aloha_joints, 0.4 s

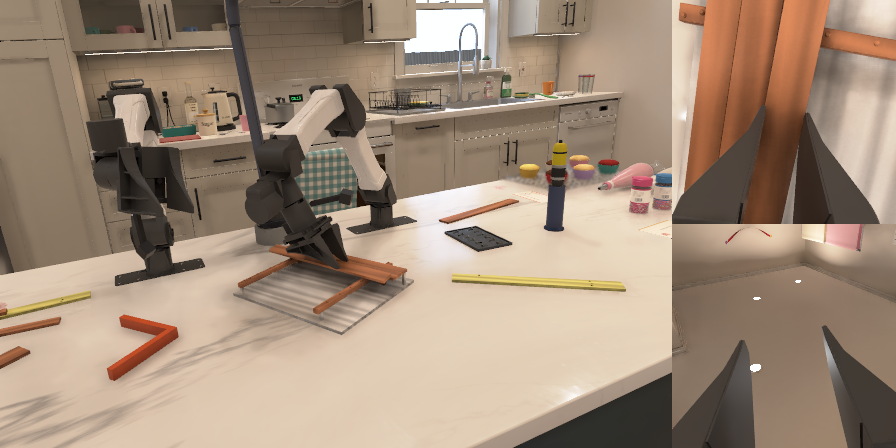R joints -12 -26 145 -29 50 -10, 430 -270 232, 88 47 0, -47 87 -17, 51. L joints 57 36 80 73 114 -97, 367 29 58, 26 33 -91, 44 -87 -20, 26. Camera 1169 -317 412, -88 38 -30, 41 91 -7
[0.992, 0.623, 1.389, 1.280, 1.984, -1.688, 0.34, -0.202, -0.453, 2.536, -0.515, 0.874, -0.166, 0.68]

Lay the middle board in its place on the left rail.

[0.992, 0.628, 1.390, 1.279, 1.985, -1.690, 0.21, -0.202, -0.453, 2.535, -0.515, 0.874, -0.166, 0.67]
